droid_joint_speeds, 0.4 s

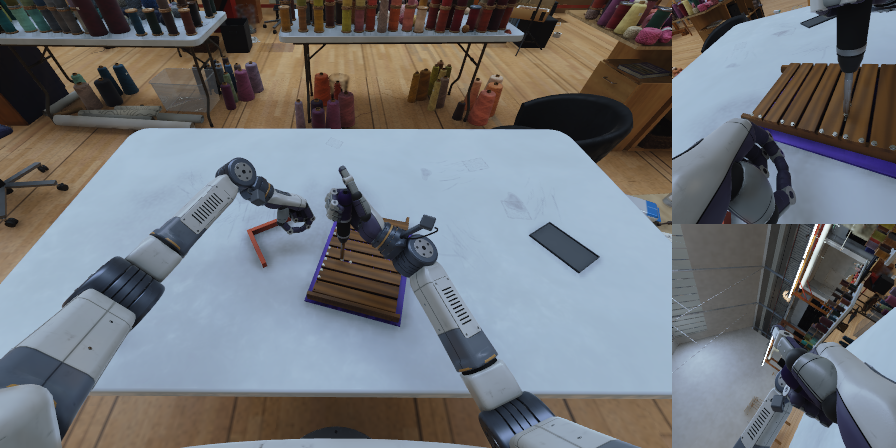R joints 13 11 -23 95 120 -37 -3, 516 35 253, -18 95 26, 97 14 19, 0, tips 67 95 78, 21 36 76, 5 35 74, -11 33 70, -29 45 71. L joints 50 22 -46 59 84 -73 -38, 606 96 55, -31 -17 -94, -49 87 0, 0, tips 18 -41 106, 20 -52 107, 7 -45 62, -10 -43 56, -22 -42 51. Torso joints 700. Base. Head 0 49. Camera 128 0 648, 65 0 -76, 0 -100 0

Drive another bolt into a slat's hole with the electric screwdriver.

[-0.01, -0.03, 0.02, -0.06, 0.02, -0.05, -0.06, 1.00, 0.000, 0.000, 0.000, 0.000, 0.000, 0.000, 0.000, 0.000, 0.000, 0.000, 0.000, 0.000, 0.000, 0.000, 0.000, 0.00, -0.01, 0.00, -0.01, 0.00, 0.00, -0.01, 1.00, 0.000, 0.000, 0.000, 0.000, 0.000, 0.000, 0.000, 0.000, 0.000, 0.000, 0.000, 0.000, 0.000, 0.000, 0.000, 0.000, 0.000, 0.000, 0.000, 0.00, 0.00]
